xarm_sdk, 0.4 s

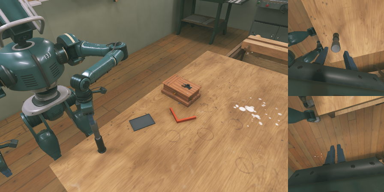R 370 -330 202, 1 0 -100, 100 0 1, 9. L 435 55 267, 0 -1 -100, 87 -49 0, 50. Base. Camera 1057 -185 905, -55 53 -65, 72 70 -5
right.set_servo_cartesian([370.4, -329.7, 202.2, 179.6, -0.1, 89.9])
right.set_gripper_position(66)
left.set_servo_cartesian([434.5, 54.6, 266.8, 179.9, 0.3, 60.9])
left.set_gripper_position(389)
base.move(0.0, 0.0, 0.0)

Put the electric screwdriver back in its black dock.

right.set_gripper_position(72)
left.set_servo_cartesian([434.2, 54.7, 268.0, 180.0, 0.4, 60.9])
base.move(0.1, -0.1, 0.0)
